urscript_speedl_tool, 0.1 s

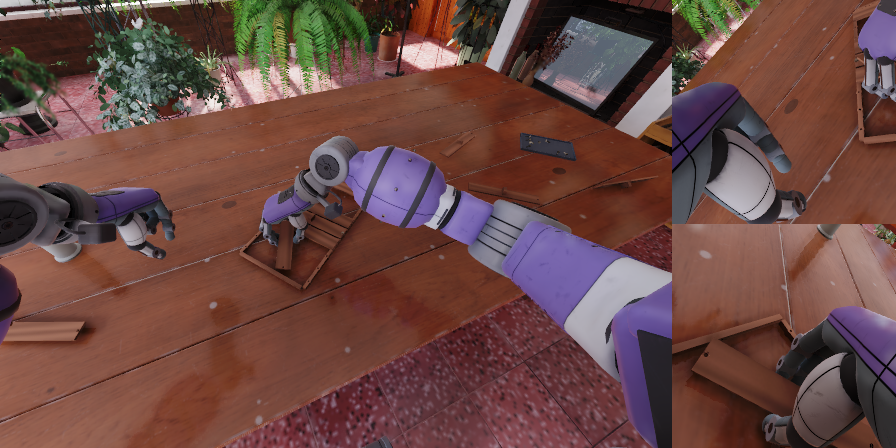R -105 464 347, 0 100 -1, -100 0 0, 24, tips 15 30 123, 24 68 125, 7 69 124, -10 42 57. L -280 349 253, 0 100 0, -3 0 -100, 9, tips 15 -29 125, 15 -64 125, 6 -43 74, -10 -40 66. Base. Head -23 50. Camera 480, 0 77 64, 100 0 0

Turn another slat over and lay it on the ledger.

speedl(in_tool([0.000, 0.000, 0.000, 0.00, 0.00, 0.00]), a=5) # right
rq_move(231) # right
set_thumb([0.000, 0.000, 0.000]) # right
set_index([0.000, 0.000, 0.000]) # right
set_middle([-0.008, -0.015, 0.000]) # right
set_ring([0.000, 0.000, 0.000]) # right
speedl(in_tool([0.000, 0.000, 0.000, 0.00, 0.00, 0.00]), a=5) # left
rq_move(230) # left
set_thumb([0.000, 0.000, 0.000]) # left
set_index([0.000, 0.000, 0.000]) # left
set_middle([0.000, 0.000, 0.000]) # left
set_ring([0.000, 0.000, 0.000]) # left
set_base([0.000, 0.000, 0.00])
set_head([0.00, 0.00])
